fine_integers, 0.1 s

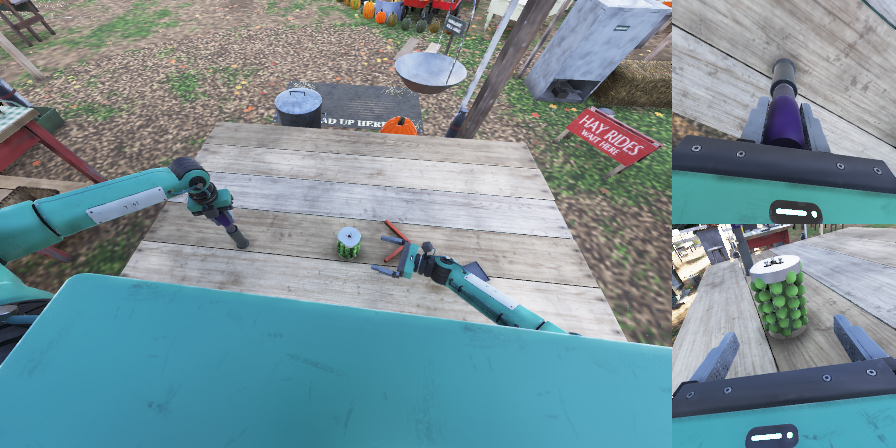R 468 -102 73, 26 95 -17, 96 -27 0, 110. L 476 422 170, 0 0 -100, 35 -94 0, 34. Base. Camera 122 10 792, 52 6 -85, 12 -99 0
46794,-10193,7267,-15514,-11750,-12978,10956,47555,42221,17028,-30897,-5652,3,3422,0,0,0

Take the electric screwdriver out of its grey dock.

46804,-10197,7270,-15506,-11749,-12982,10956,47560,42173,17017,-30923,-5656,-27,2424,3,-2,-1
